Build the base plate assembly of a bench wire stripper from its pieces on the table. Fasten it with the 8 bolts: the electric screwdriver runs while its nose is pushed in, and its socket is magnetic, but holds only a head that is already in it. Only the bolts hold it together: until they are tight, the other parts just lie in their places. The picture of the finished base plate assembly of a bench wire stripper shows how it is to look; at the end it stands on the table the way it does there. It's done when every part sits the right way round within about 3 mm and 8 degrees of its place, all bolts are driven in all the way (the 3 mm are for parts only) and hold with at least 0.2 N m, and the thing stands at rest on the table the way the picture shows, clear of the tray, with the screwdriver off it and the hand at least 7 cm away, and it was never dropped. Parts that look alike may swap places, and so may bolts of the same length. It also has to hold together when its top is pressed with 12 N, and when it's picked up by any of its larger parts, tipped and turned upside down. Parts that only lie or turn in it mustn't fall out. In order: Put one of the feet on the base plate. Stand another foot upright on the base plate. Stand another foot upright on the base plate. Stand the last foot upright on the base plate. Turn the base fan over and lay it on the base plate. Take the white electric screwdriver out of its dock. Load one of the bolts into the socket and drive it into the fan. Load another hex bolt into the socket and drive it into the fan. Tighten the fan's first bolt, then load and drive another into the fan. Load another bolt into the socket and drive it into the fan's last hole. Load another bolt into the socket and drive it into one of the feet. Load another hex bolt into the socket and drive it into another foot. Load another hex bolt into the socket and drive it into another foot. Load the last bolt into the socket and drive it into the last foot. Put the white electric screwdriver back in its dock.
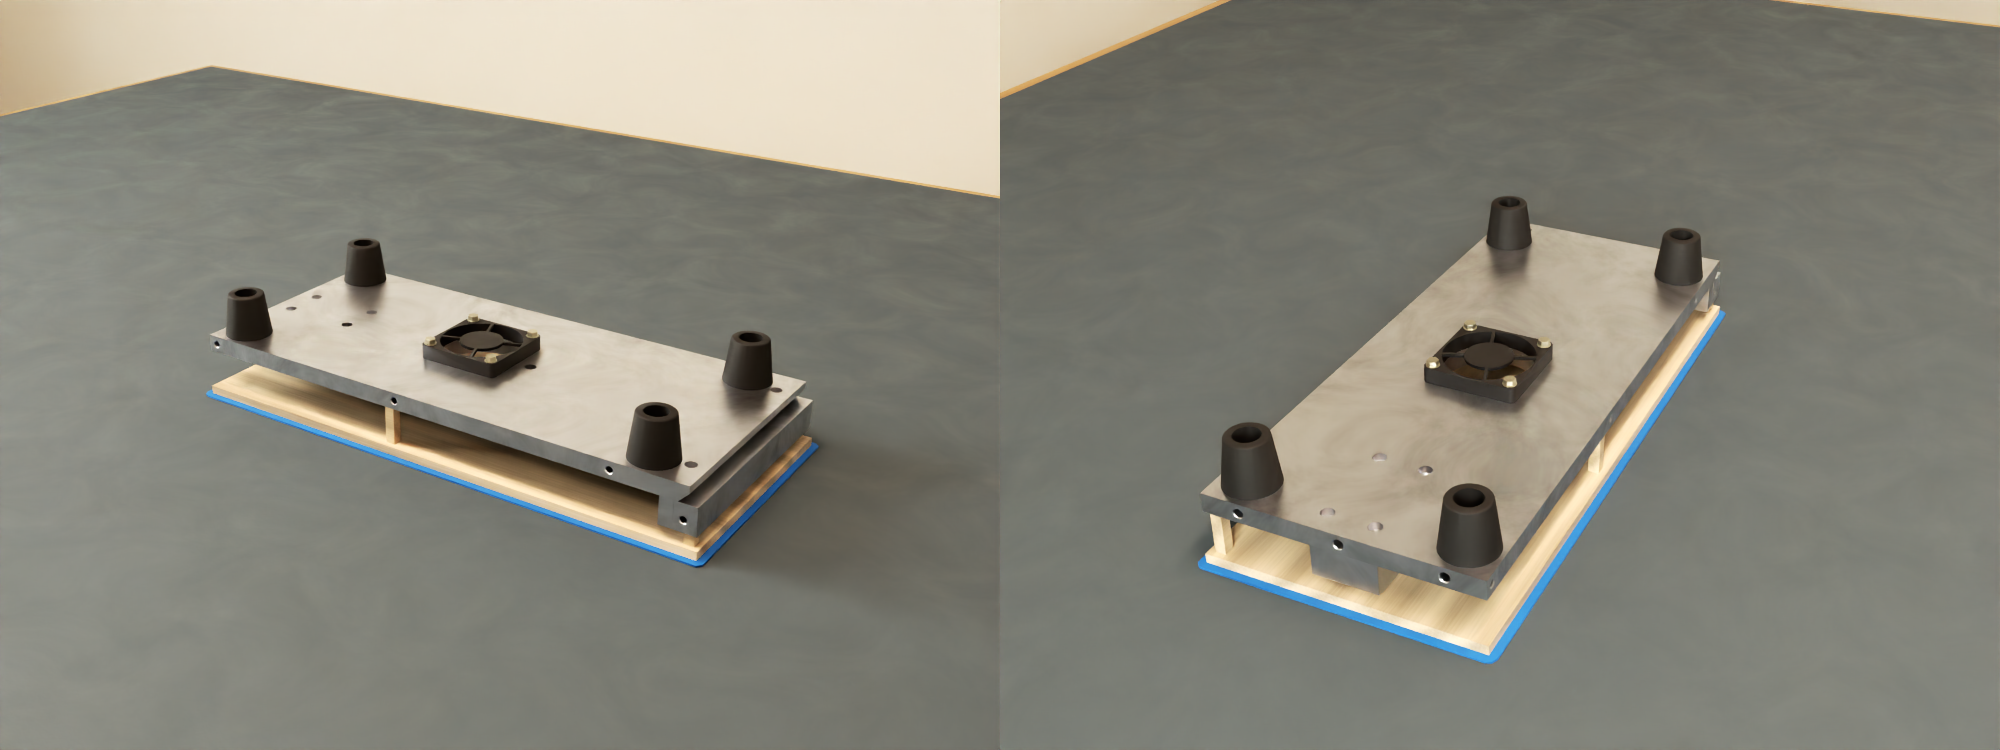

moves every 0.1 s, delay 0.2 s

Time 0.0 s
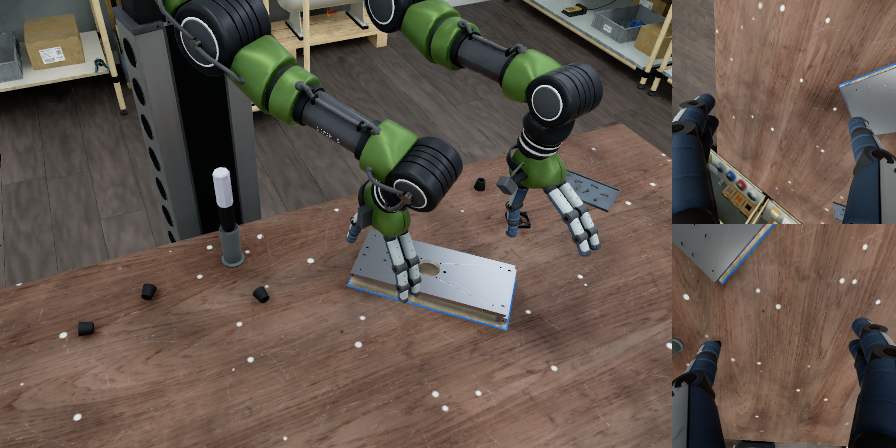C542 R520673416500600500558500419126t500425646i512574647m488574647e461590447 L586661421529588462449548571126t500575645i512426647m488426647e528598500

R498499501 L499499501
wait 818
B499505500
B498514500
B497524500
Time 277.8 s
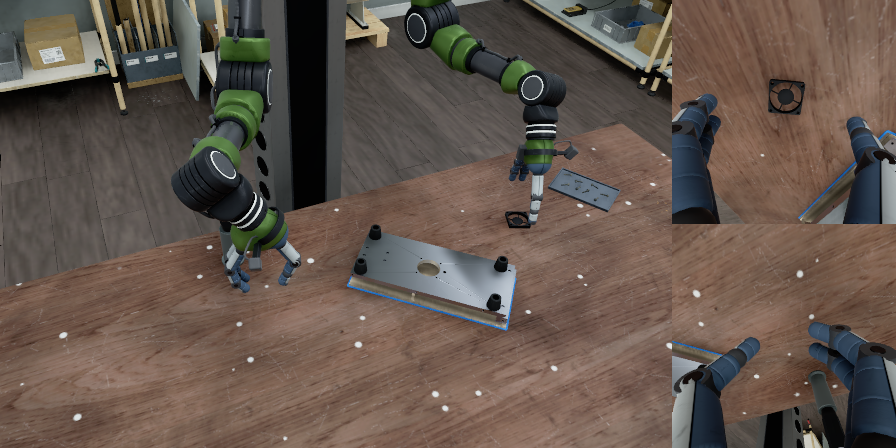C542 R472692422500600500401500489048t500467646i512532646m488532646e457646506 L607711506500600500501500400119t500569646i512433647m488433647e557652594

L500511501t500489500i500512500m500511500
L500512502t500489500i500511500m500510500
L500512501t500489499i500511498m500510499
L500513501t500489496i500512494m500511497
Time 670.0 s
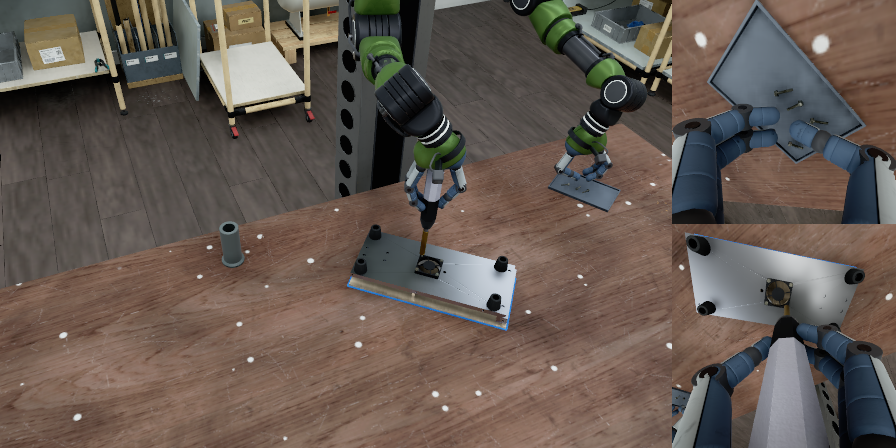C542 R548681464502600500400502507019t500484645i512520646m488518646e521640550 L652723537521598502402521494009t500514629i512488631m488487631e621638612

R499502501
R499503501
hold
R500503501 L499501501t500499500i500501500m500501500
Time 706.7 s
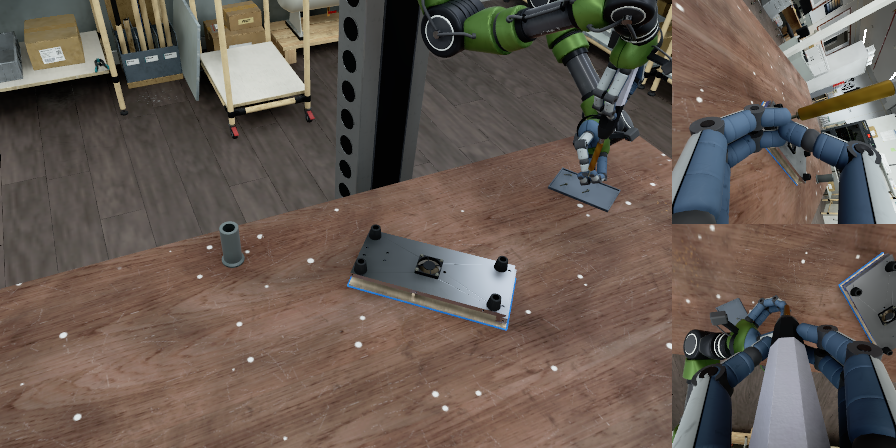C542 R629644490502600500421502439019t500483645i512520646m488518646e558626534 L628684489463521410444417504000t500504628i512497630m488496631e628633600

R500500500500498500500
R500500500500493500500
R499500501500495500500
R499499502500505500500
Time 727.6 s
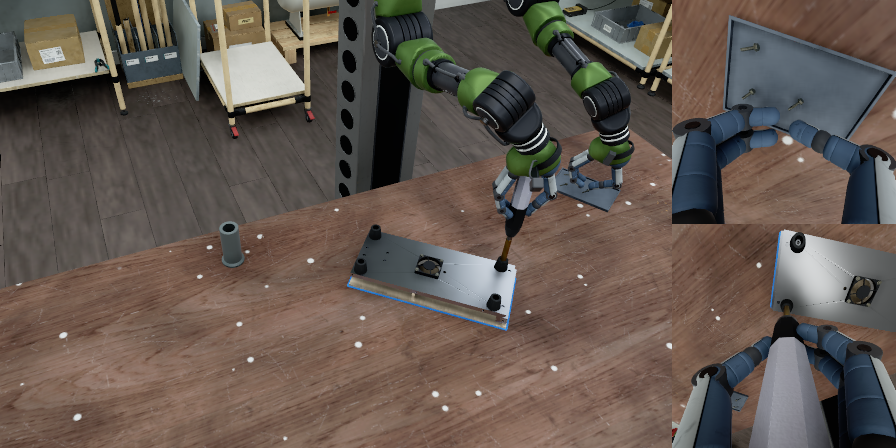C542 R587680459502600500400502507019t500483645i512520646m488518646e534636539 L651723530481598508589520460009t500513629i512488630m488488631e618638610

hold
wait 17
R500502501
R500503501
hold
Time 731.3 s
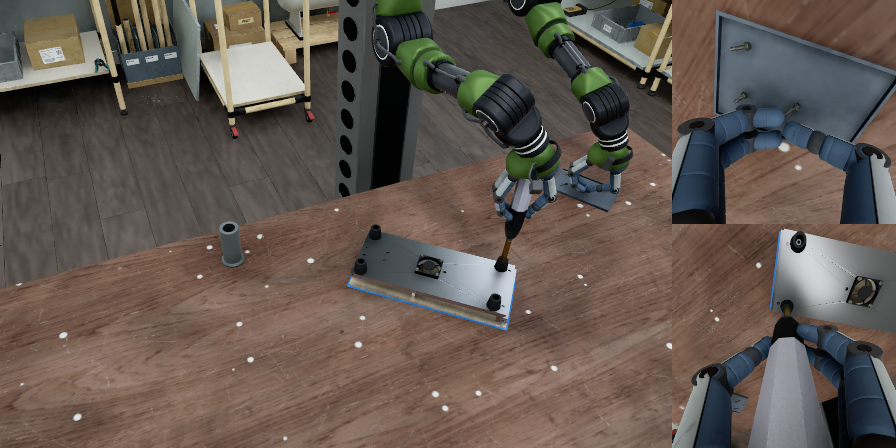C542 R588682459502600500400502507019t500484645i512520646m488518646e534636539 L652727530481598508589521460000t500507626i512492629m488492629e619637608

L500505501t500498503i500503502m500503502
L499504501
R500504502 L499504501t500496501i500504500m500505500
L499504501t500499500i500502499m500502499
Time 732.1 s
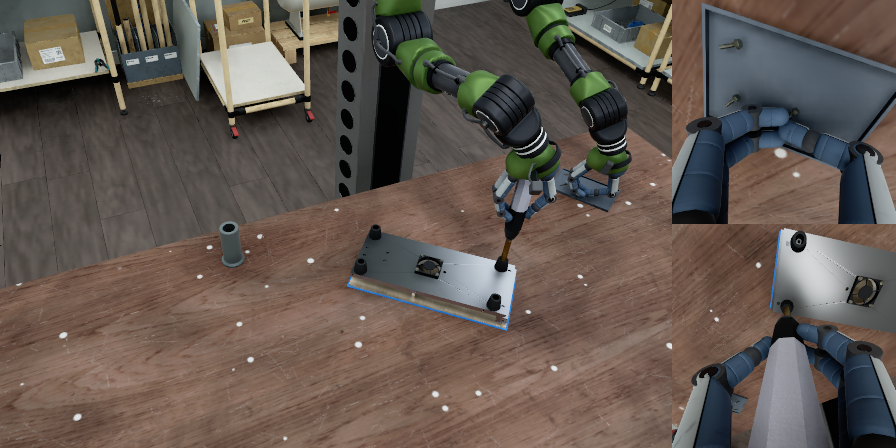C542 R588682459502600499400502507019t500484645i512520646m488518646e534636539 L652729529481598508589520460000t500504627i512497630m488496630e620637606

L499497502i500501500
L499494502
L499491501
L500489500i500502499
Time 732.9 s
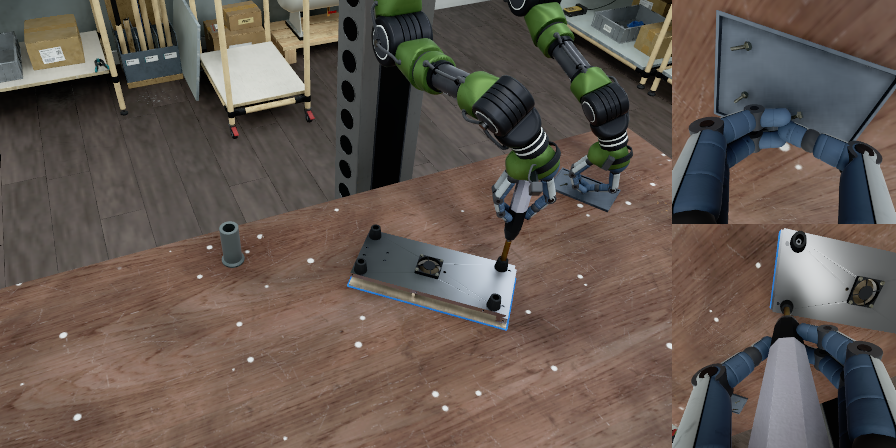C542 R588682459502600500400502507019t500484645i512520646m488518646e534636539 L652725530481598508589520460000t500504628i512497630m488496630e619638609

hold
R499504501
hold
R499504501
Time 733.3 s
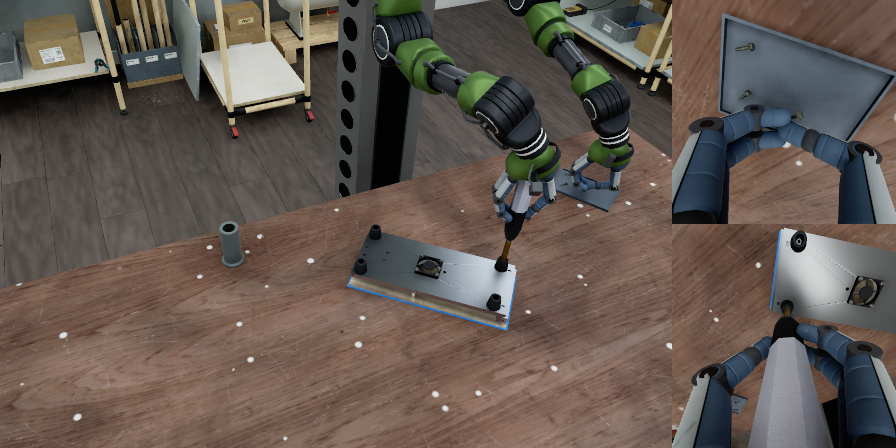C542 R588683459502600500400502507019t500484645i512520646m488518646e534636539 L652724530481598508589520460000t500504628i512497630m488496630e619638609

hold
hold
hold
R499504502
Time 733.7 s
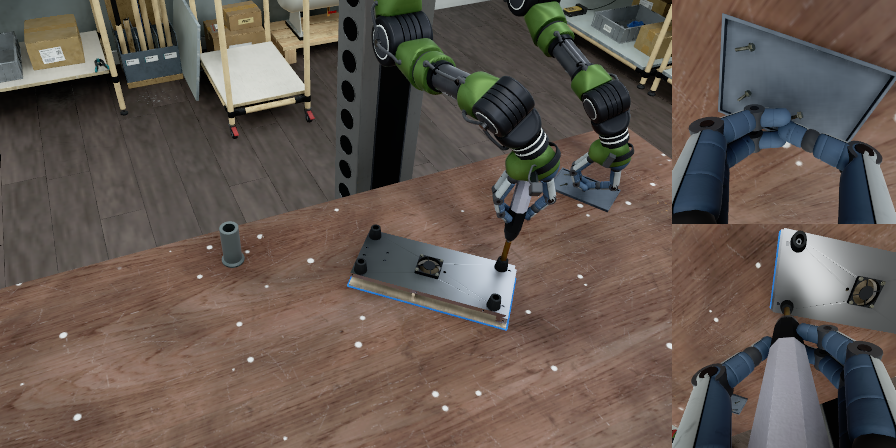C542 R588683459502600500400502507019t500484645i512520646m488518646e534636539 L652724530481598508589520460000t500504628i512497630m488496630e619638609

hold
hold
hold
R499504501
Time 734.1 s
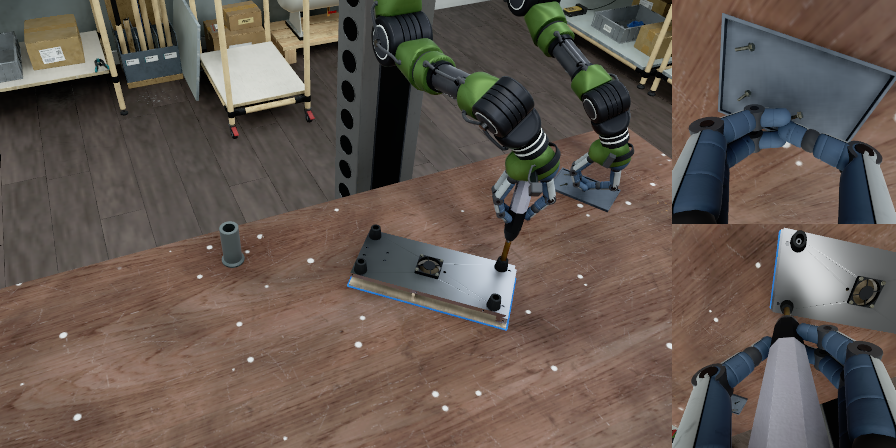C542 R588683459502600500400502507019t500484645i512520646m488518646e534636539 L652724530481598508589520460000t500504628i512497630m488496630e619638609

hold
hold
R500504501
hold
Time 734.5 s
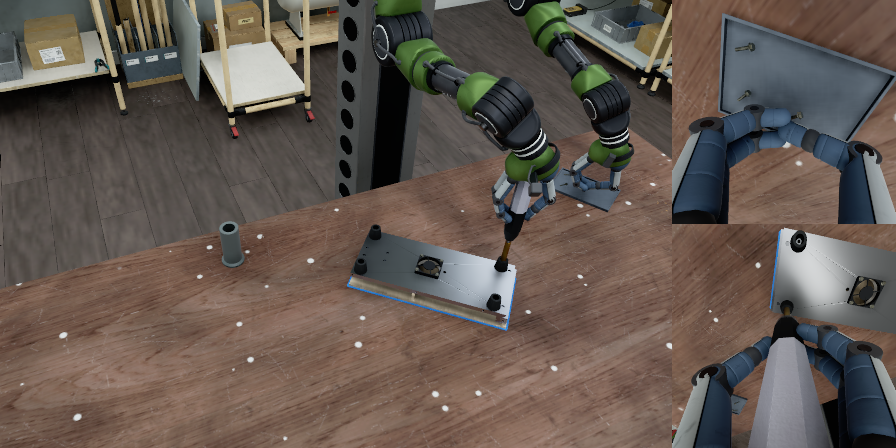C542 R588683459502600500400502507019t500484645i512520646m488518646e534636539 L652724530481598508589520460000t500504628i512497630m488496630e619638609

R500504502
R499504502
hold
R499505502500501500500
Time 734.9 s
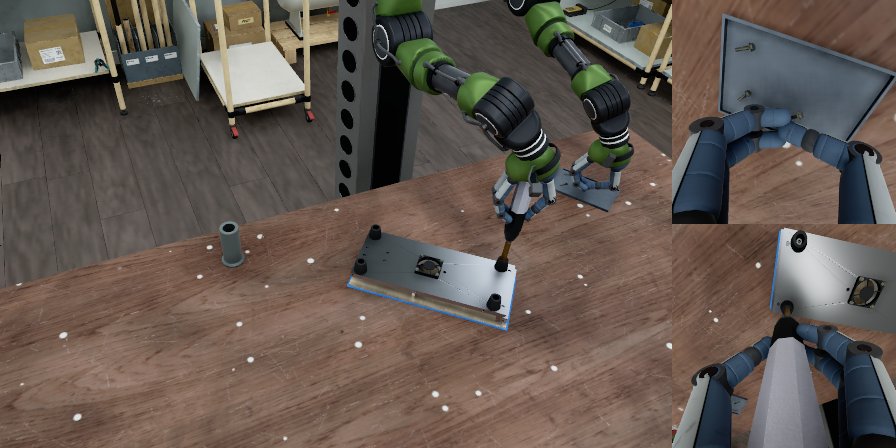C542 R588683459502600499400502506019t500483645i512520646m488518646e534636539 L652724530481598508589520460000t500504628i512497630m488496630e619638609

hold
hold
hold
hold
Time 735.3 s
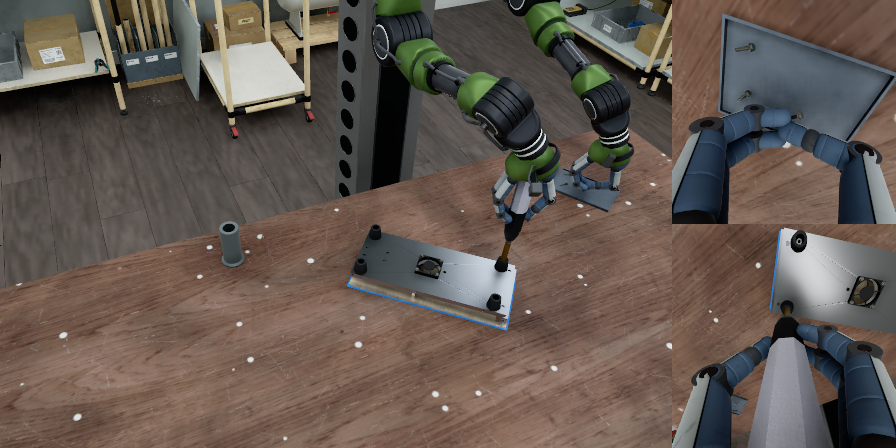C542 R588683459502600499400502507019t500483645i512520646m488518646e534636540 L652724530481598508589520460000t500504628i512497630m488496630e619638609

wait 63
R499504501 L500498500
R499496501 L499490499500500499500
R499487501 L498480497499501496500
R500479501 L494471488496505488500
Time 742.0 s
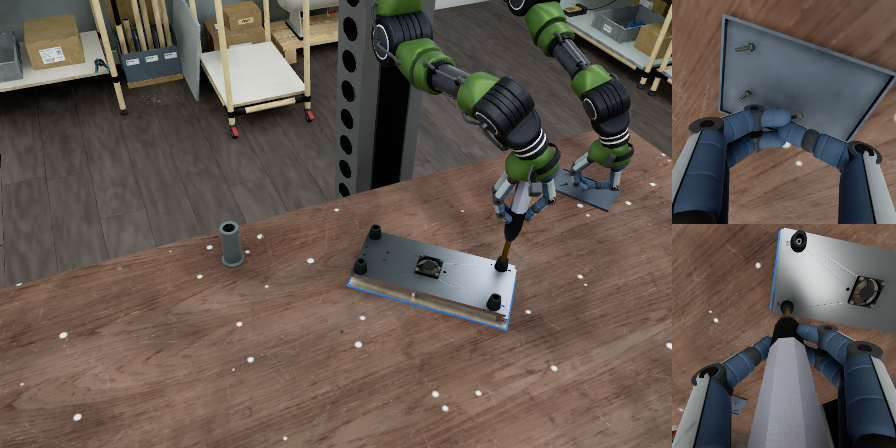C542 R588683459502600499400502507019t500483645i512520646m488518646e534636539 L652724530481598508589520460000t500504628i512497630m488496630e619638609

R502473499 L490467479493510479500
R510466494500499500500 L486465471490513471500
R519464488 L483466467489515468500
R529461485500497500500 L482466465489515467500
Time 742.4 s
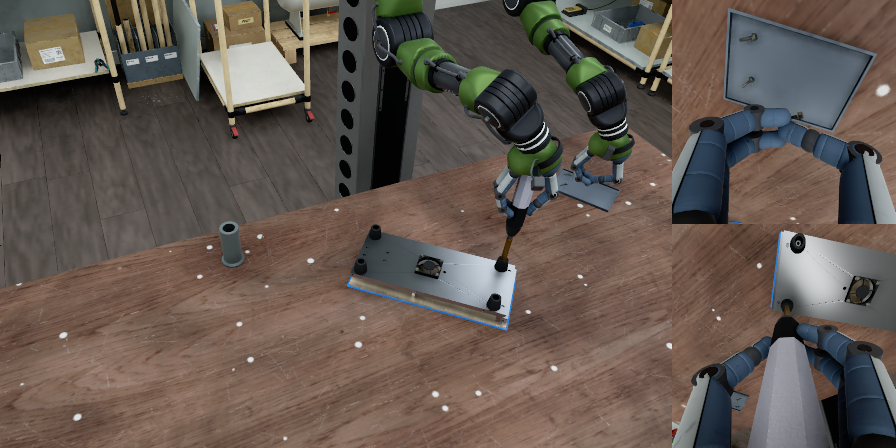C542 R588677459502600500400502507019t500483645i512520646m488518646e535635538 L650715525497600504589505454000t500504628i512497630m488496630e614640613

R536458486500496500500 L482468464489515466500i500501499
R542455491499496500500 L483468464488516466500
R545454496499496500500 L483467464488516466500i500502499m500503499
R546453503499495500500 L483466465488516466500t500498499
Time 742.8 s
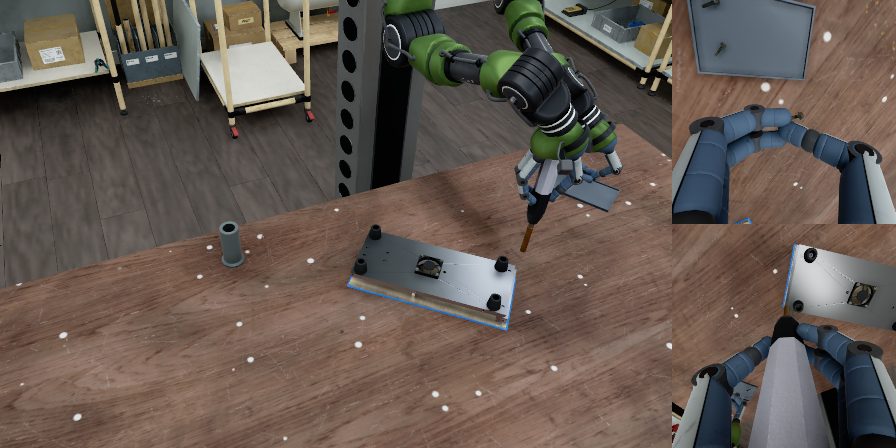C542 R598664454502600500400502503019t500483645i512520646m488518646e542630529 L646704512535593490574466441000t500504628i512497630m488496630e609640613

R546451508500495500500 L483466465488516466500
R544452513500495500500 L484467464488516466500
R543453517500495500500 L485468463489516466500
R541455522500495500500 L485468464489516466500
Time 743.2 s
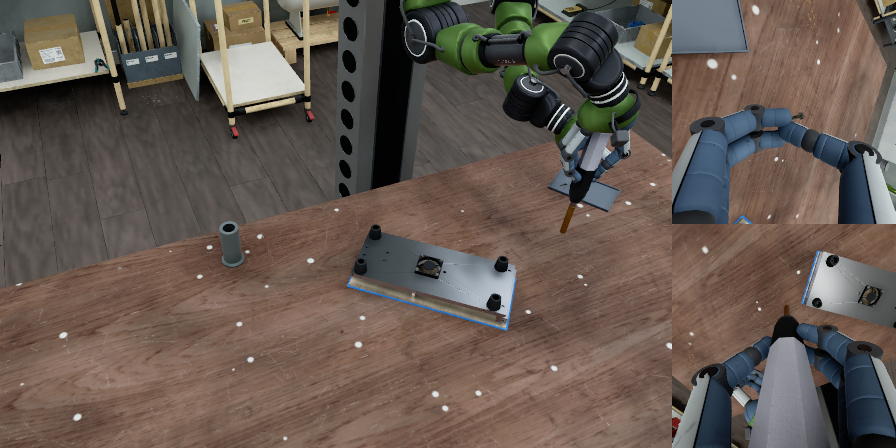C542 R613649455501600499400501498019t500483645i512520646m488518646e552623523 L641692500564571470542435437000t500504628i512498630m488496630e605638609

R539456526499495500500 L485468465489516467500
R536458532499495500500 L486472469490514471500
R533459538500495500500 L489476475491512476500
R528464545500495500500 L493484484494508485500
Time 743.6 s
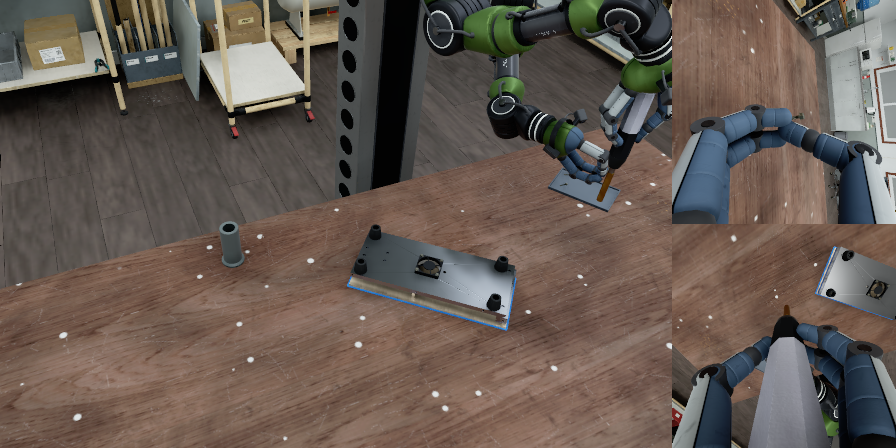C542 R626635462501600499400501492019t500483645i512520646m488518646e561617522 L637681487579538451503419441000t500504628i512498630m488496630e603635600

R522471549500496500500 L497491493497504492500
R514480545500497500500
R506488536 L500498501
R502494523
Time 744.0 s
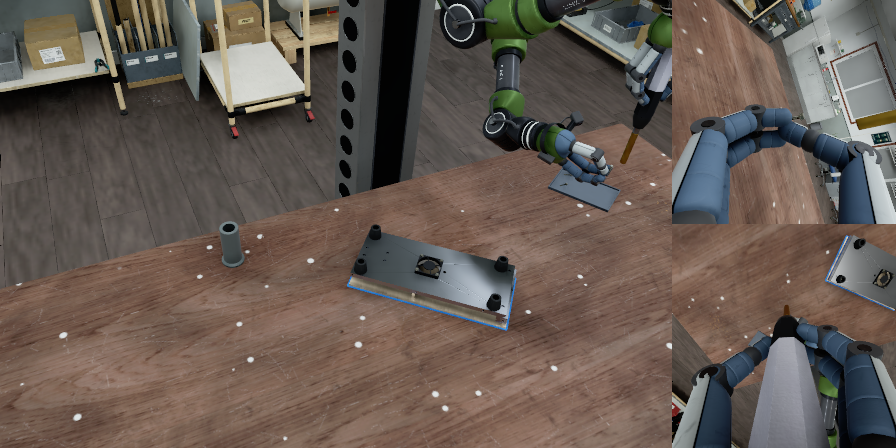C542 R635624476501600499401501487019t500483645i512520646m488518646e566617526 L634676481579521443484417447000t500504628i512498630m488496630e603632594

hold
hold
R499499501
hold
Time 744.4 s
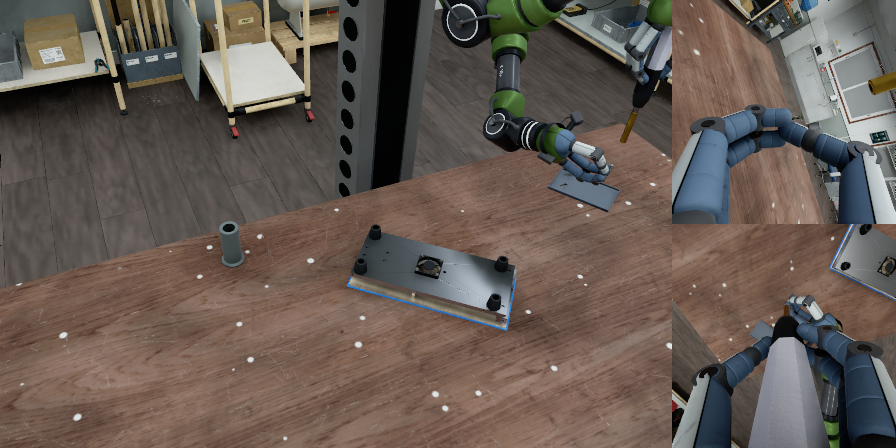C542 R636622483501600499401501486019t500483645i512520646m488518646e567618529 L634676481579520443483417447000t500504628i512498630m488496630e603632594

hold
hold
hold
hold
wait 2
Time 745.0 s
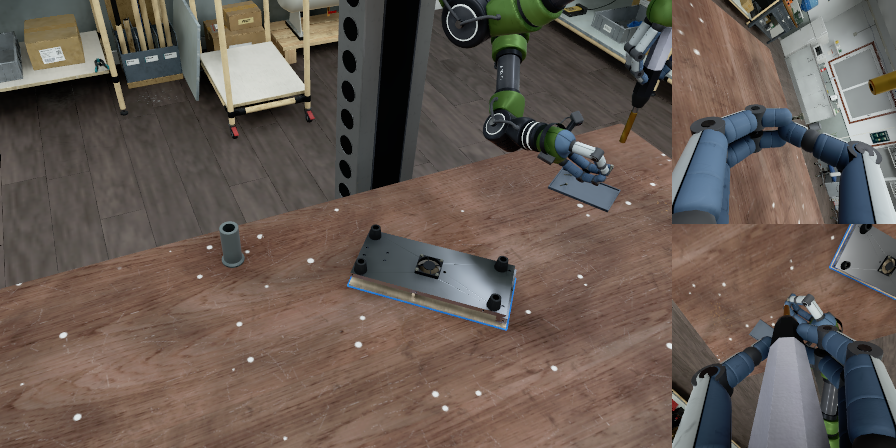C542 R636622483501600499401501486019t500483645i512520646m488518646e567618529 L634676481579521443483417447000t500504628i512498630m488496630e603632594

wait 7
Lt500499500
Li500500499m500502499
Lt500500501i500499500
Lm500501499
hold
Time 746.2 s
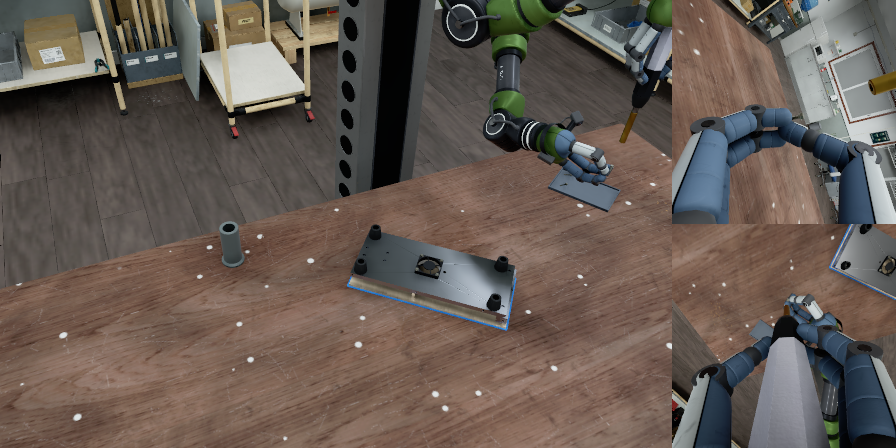C542 R636622483501600499401501486019t500483645i512520646m488518646e567618529 L634676481579521443483417447000t500504628i512497630m488496631e603632594

Lt500499500i500501500m500502499
hold
hold
hold
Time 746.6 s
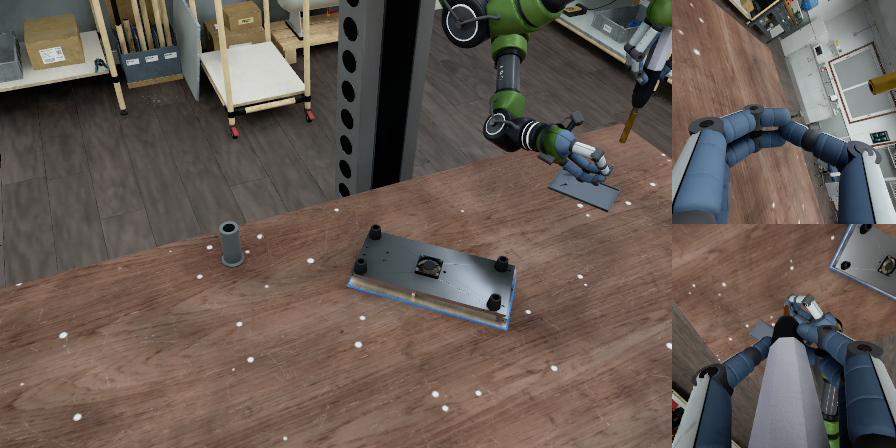C542 R636622483501600499401501486019t500483645i512520646m488518646e567618529 L634676481579521443483417447000t500504629i512497630m488496631e603632594

hold
hold
hold
hold
hold
hold
hold
hold
hold
hold
hold
hold
hold
hold
hold
hold
hold
hold
hold
hold
hold
hold
hold
hold
hold
Ri500475489
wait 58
R500500502500502500500
R500505501500508500500
R500511501500515500500
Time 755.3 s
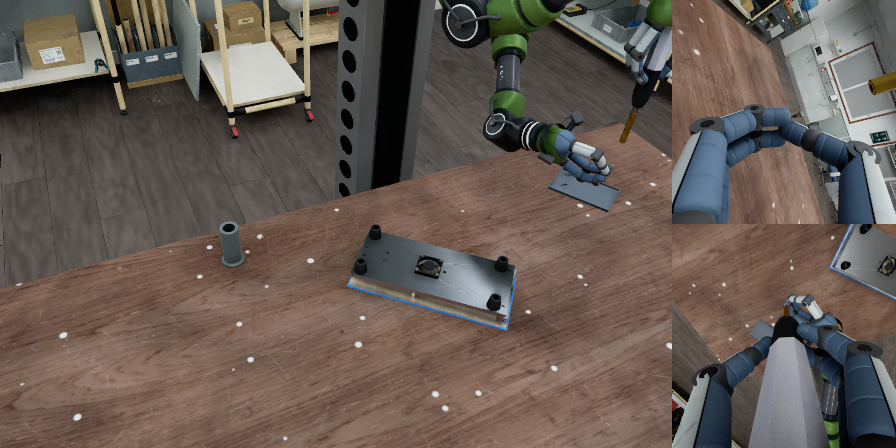C542 R636622483501600499401501487019t500483645i512520646m488518646e567618529 L634676481579521443483417447000t500504629i512497630m488496631e603632594

R499516500500520500500
R499518500500523500500
R499518499499523500500
R499517500499521500500
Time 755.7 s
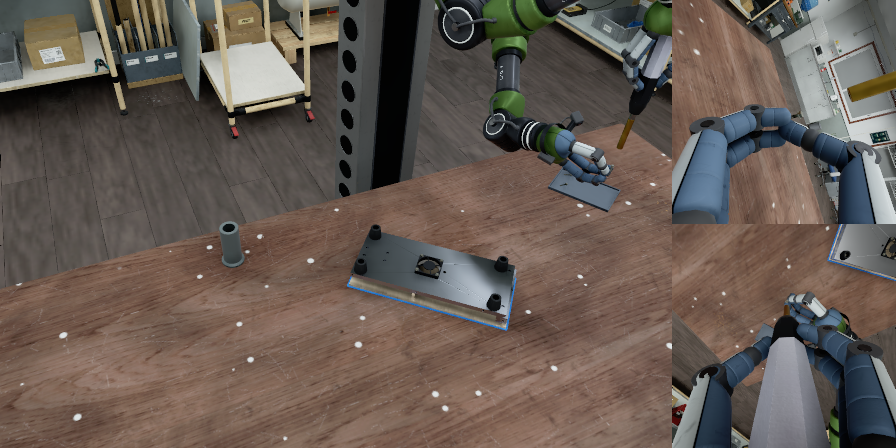C542 R636627483501600500400501506019t500483645i512520646m488518646e565621532 L634676481579521443483417447000t500504629i512497630m488496631e603632594

R499514500499516500500
R500511501
R500506501500504500500
R500503501
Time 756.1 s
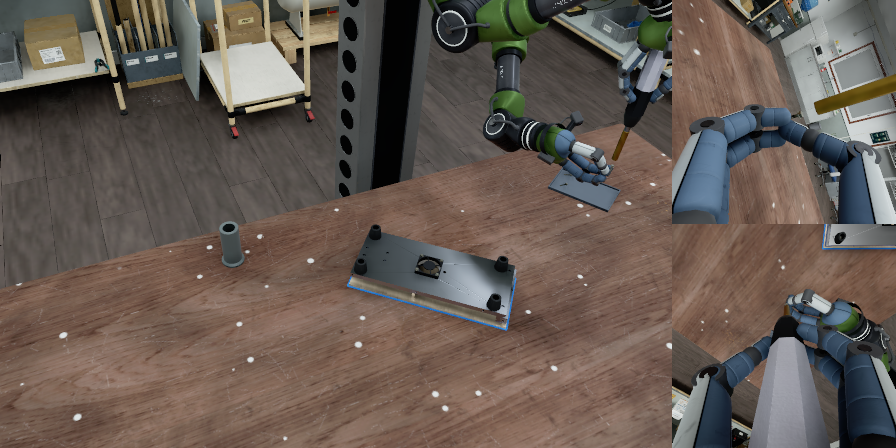C542 R636633482501600499404501526019t500483645i512520646m488518646e563624535 L634676481579521443483417447000t500504629i512497630m488496631e603632594

R499502501500501500500
R499501501
hold
hold
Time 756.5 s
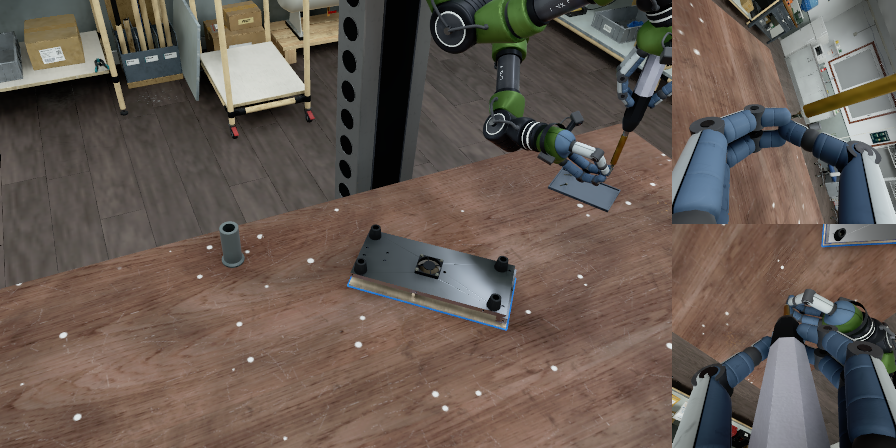C542 R636635482501600499404501528019t500483645i512520646m488518646e562624535 L634676481579521443483417447000t500504629i512497630m488496631e603632594

hold
hold
hold
hold
hold
hold
Rt500528485
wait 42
R500498501
hold
R501498500
hold
R500498501
hold
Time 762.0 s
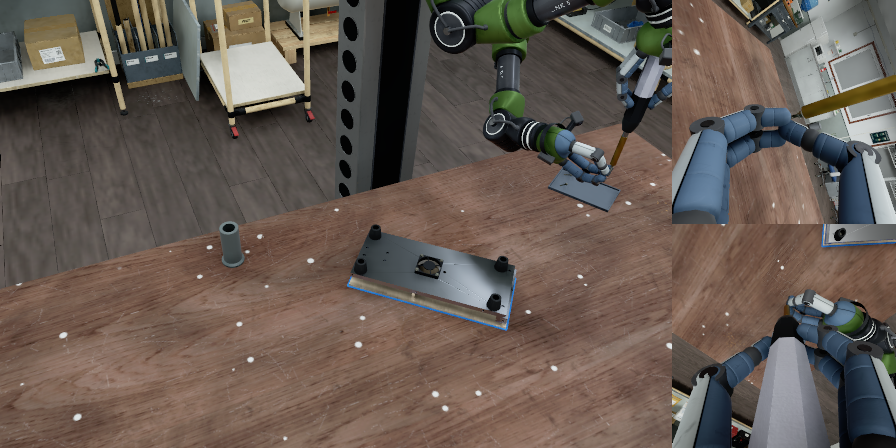C542 R636635482501600499404501528019t500483645i512521646m488518646e563624535 L634676481579521443483417447000t500504629i512497630m488496631e603632594

hold
hold
hold
hold
hold
hold
hold
hold
hold
hold
hold
hold
R499498502
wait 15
R499498500
hold
hold
hold
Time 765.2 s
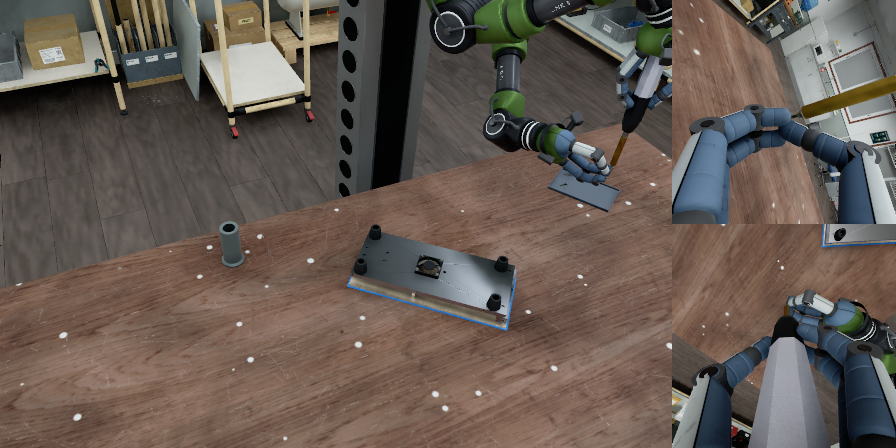C542 R636635482501600499404501528019t500483645i512521646m488518646e562624535 L634676481579521443483417447000t500504629i512497630m488496631e603632594

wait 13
R499499501
hold
R499500501
hold
hold
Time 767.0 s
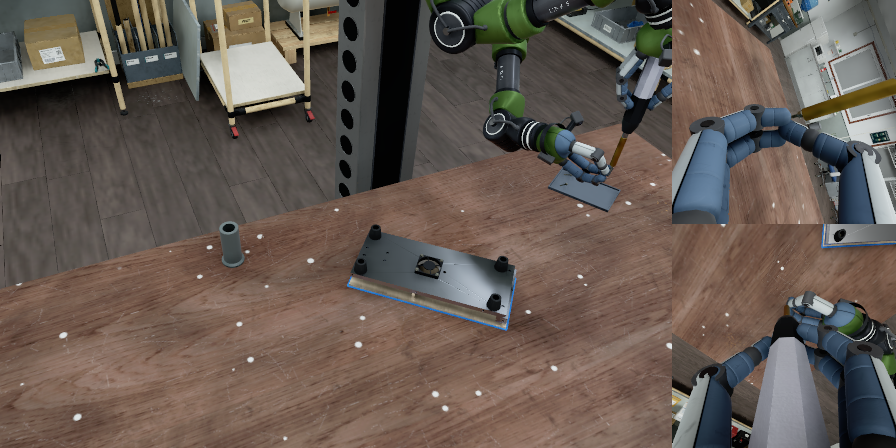C542 R636635481501600499404501528019t500483645i512521646m488518646e562624535 L634676481579521443483417447000t500504629i512497630m488496631e603632594

R500499502
R501500503500499500500 Lt500501501i500499500m500501500
R501500503500495500500 Lt500499500i500501499m500502499
R500500502500492500500 Lt500501501i500499500m500501500
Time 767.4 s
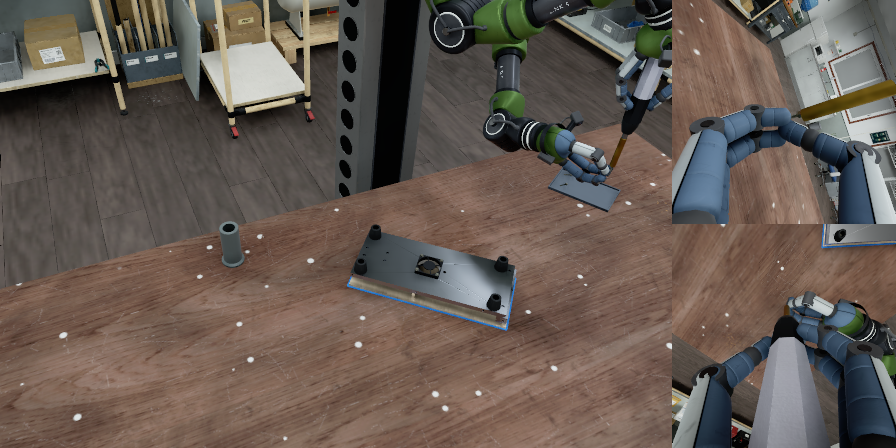C542 R636636482501600499404501528019t500483645i512521646m488518646e562625535 L634676481579521443483417447000t500504629i512497631m488496631e603632594

R499499501500499500500 Lt500499499i500502499m500502498
R499498500500508500500
hold
R500497502500503500500 Lm500502499
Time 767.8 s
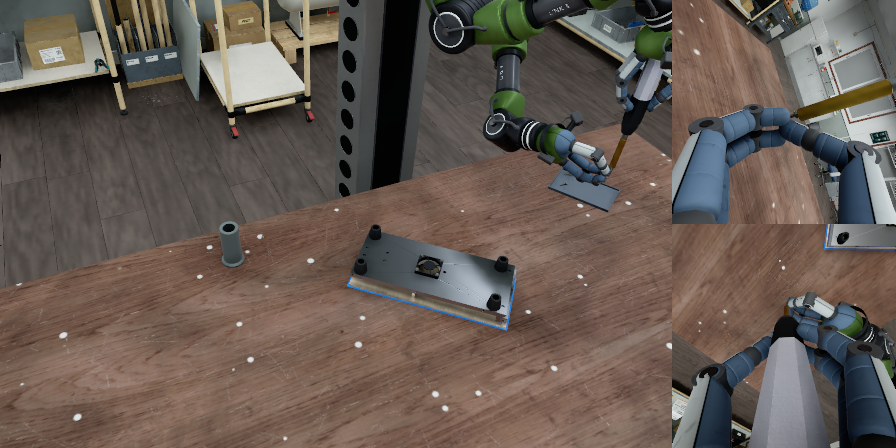C542 R636636482501600499403501526019t500483645i512521646m488518646e562625535 L634676481579521443483417447000t500504629i512497631m488496631e603632594

R500495502499498500500 L500498502t500501501i500499500m500501500
R500492502
R499488501 Lt500499500i500501499m500502499
R499485501500500500500 Lt500500501i500500499m500501499
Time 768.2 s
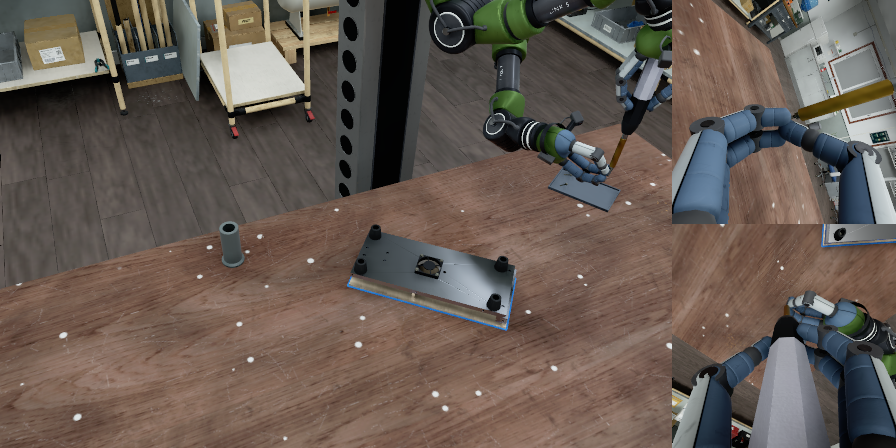C542 R636635482501600499404501528019t500483645i512521646m488518646e562624535 L634676481579521443483417447000t500504629i512496631m488495631e603632594

R499484500
R500484501 Lt500499499i500502499m500502499
R500488501 Lt500501500i500501500m500501500
Lt500499499i500502499m500502499
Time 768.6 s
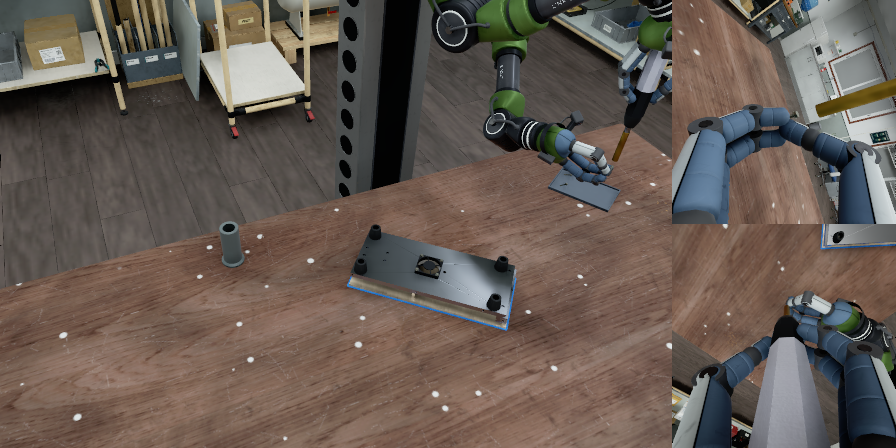C542 R636631481501600499404501528019t500483645i512521646m488518646e564623534 L634676481579521443483417447000t500504629i512496631m488495631e603632594

hold
L499499501
Lm500502499
hold
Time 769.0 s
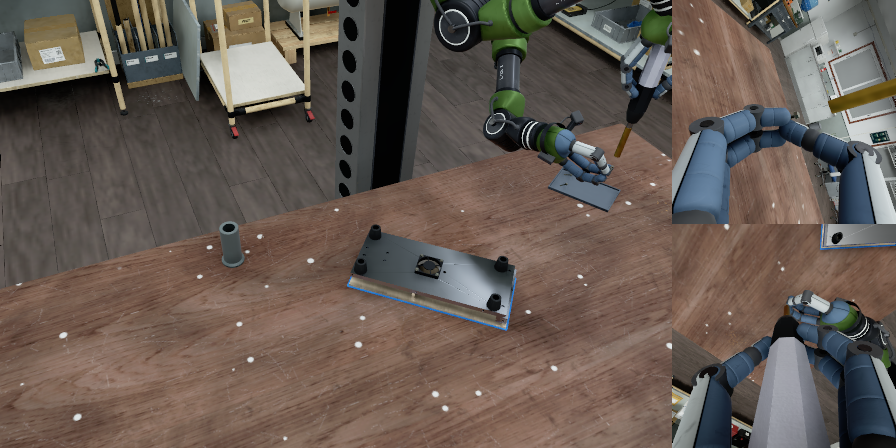C542 R636629481501600499404501528019t500483645i512521646m488518646e564623534 L634676481579521443483417447000t500504629i512497631m488496631e603632594

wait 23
R500495502500498500500
R499490502500496500500
R499486502500490500500
R499485502500484500500
R500486502500480500500
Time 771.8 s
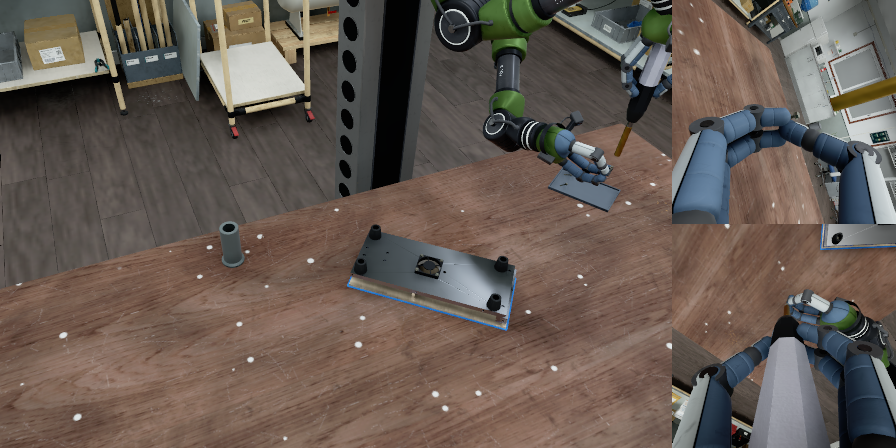C542 R636628482501600499403501525019t500483645i512521646m488518646e565622533 L634676481579521443483417447000t500504629i512497631m488496631e603632594

R500487503500478500500
R500488503500478499500
R500488502500479499500
R499490502500484499500 L500499502
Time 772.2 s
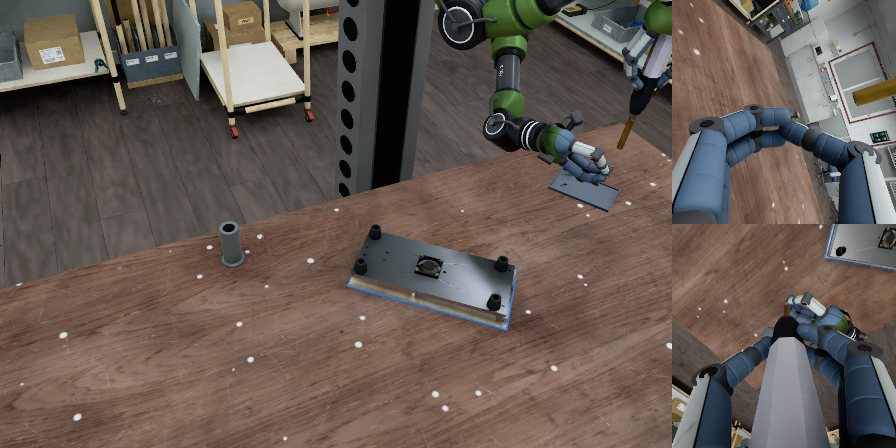C542 R636624482501600499400501503019t500483645i512521646m488518646e566619530 L634676481579521443483417447000t500504629i512497631m488496631e603632594

hold
hold
hold
R500498501
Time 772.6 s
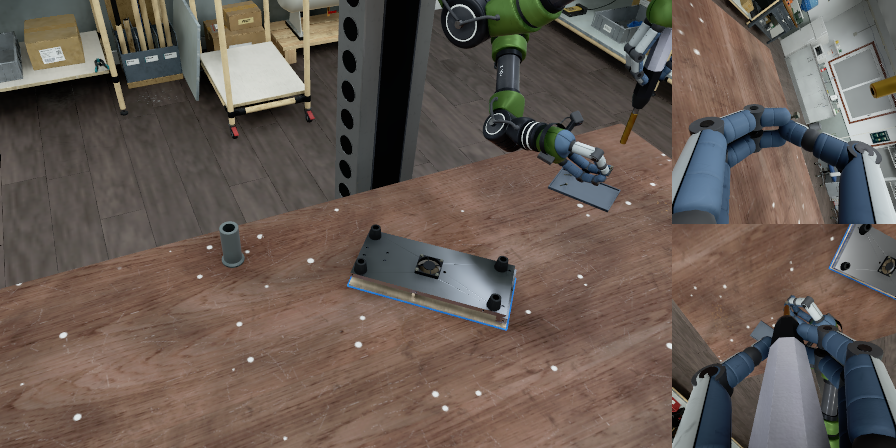C542 R636622482502600499401502486019t500483645i512521646m488518646e566618528 L634676481579521443483417447000t500504629i512497631m488496631e603632594

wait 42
Rm500478491
hold
hold
hold
hold
hold
hold
hold
hold
hold
hold
hold
hold
hold
hold
hold
hold
hold
hold
hold
hold
hold
hold
hold
hold
hold
hold
hold
hold
hold
hold
hold
hold
R500503503500504501500
R501511504499509502500
R502518505498515502500
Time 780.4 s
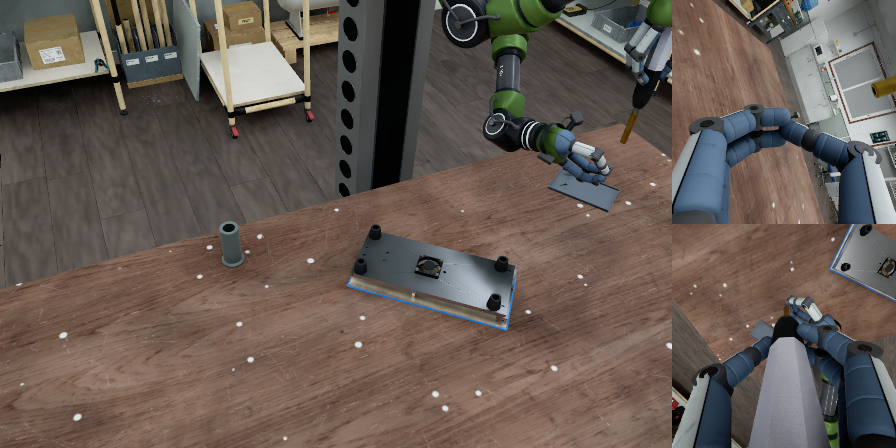C542 R636622482502600500401502486019t500483645i512521646m488518646e566618528 L634676481579521443483417447000t500504629i512497631m488496631e603632594

R503522506497518502500
R503523506497519502500
R503521505497517502500
R502516504498513501500
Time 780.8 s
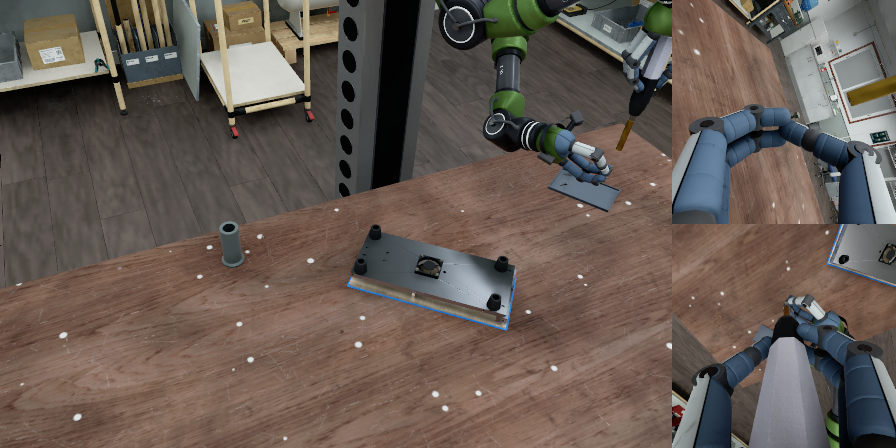C542 R637628483499600498400499502019t500483645i512521646m488518646e565621533 L634676481579521443483417447000t500504629i512497631m488496631e603632594

R501510502
R500505502
R499503501
R500502501
